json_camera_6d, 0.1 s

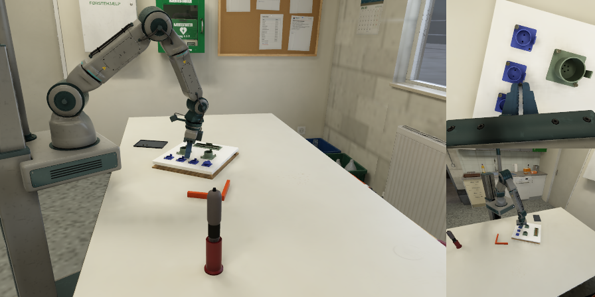R -150 27 1418, -21 91 35, 4 -35 94, 6. Base. Camera 569, 2 -94 -34
{"arm": {"position": [-0.150, 0.027, 1.418], "rotation": [-0.976, -0.214, -0.033, 0.043, -0.345, 0.938], "gripper": 0.006}, "base": [0.000, 0.000, 0.000]}

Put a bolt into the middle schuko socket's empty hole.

{"arm": {"position": [-0.150, 0.029, 1.419], "rotation": [-0.976, -0.214, -0.034, 0.043, -0.345, 0.938], "gripper": 0.000}, "base": [0.000, 0.000, 0.000]}
